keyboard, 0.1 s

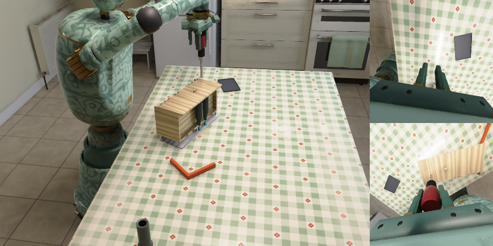R 48 595 1549, 0 100 1, -58 0 -82, 36. L 18 710 1897, 0 100 0, 96 0 -29, 20. Base. Camera 1723, -2 54 84, 100 4 0

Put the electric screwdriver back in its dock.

R> x10 B 11 -18 0.0
